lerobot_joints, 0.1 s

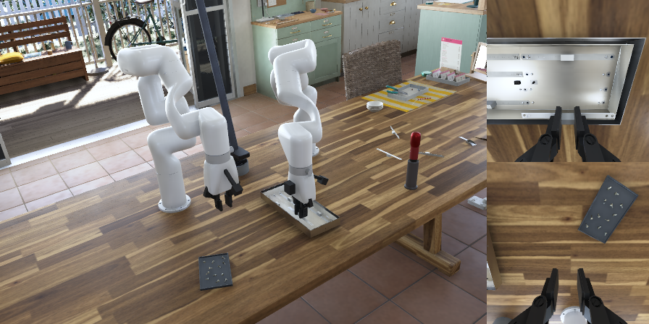R joints -9 -20 14 146 6 53 0, 409 -300 171, 0 0 -100, 0 -100 0, 27. L joints 63 32 -24 105 18 47 115, 482 -48 66, 0 -2 -100, 100 -7 0, 17. Camera 1476 -857 920, -76 46 -46, 55 83 -8
{"right_j1.pos": -9.4, "right_j2.pos": -19.6, "right_j3.pos": 13.8, "right_j4.pos": 146.0, "right_j5.pos": 5.9, "right_j6.pos": 53.0, "right_j7.pos": 0.2, "right_grip.pos": 30, "left_j1.pos": 62.8, "left_j2.pos": 31.8, "left_j3.pos": -23.9, "left_j4.pos": 104.7, "left_j5.pos": 18.5, "left_j6.pos": 46.7, "left_j7.pos": 115.5, "left_grip.pos": 19}

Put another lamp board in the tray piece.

{"right_j1.pos": -9.4, "right_j2.pos": -19.6, "right_j3.pos": 13.8, "right_j4.pos": 146.0, "right_j5.pos": 5.9, "right_j6.pos": 53.0, "right_j7.pos": 0.2, "right_grip.pos": 30, "left_j1.pos": 62.0, "left_j2.pos": 33.2, "left_j3.pos": -23.0, "left_j4.pos": 105.3, "left_j5.pos": 19.7, "left_j6.pos": 44.5, "left_j7.pos": 114.4, "left_grip.pos": 10}
